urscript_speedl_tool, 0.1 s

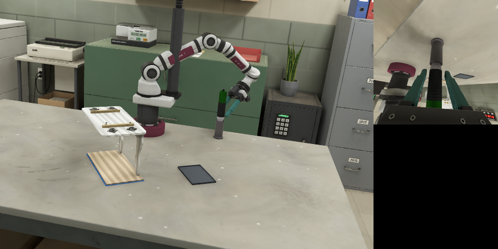R 221 546 1840, -55 70 -46, 63 -2 -78, 46. Camera 669, 3 32 95, 100 -9 0

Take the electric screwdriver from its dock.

speedl(in_tool([-0.033, 0.006, 0.056, 0.00, 0.00, 0.00]), a=5)
rq_move(108)
